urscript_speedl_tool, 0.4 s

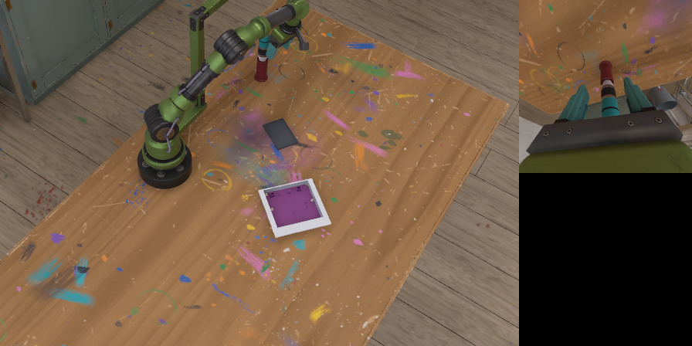R 150 1476 1577, -19 97 18, -70 -1 -72, 64. Camera 1657, 5 81 59, 100 -6 0

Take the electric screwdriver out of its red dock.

speedl(in_tool([-0.009, -0.002, 0.009, 0.01, 0.02, -0.01]), a=5)
rq_move(81)
